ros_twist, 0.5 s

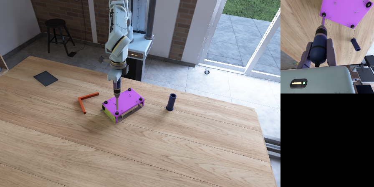R 717 201 287, 0 -1 -100, -100 1 0, 34. Base. Camera 1325 432 825, -71 -14 -69, -26 96 7

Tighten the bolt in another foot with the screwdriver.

twist: {linear: {x: -0.001, y: -0.002, z: -0.022}, angular: {x: 0.00, y: 0.00, z: 0.00}}
gripper: {position: 0.000}
cmd_vel: {linear: {x: 0.000, y: 0.000}, angular: {z: 0.000}}
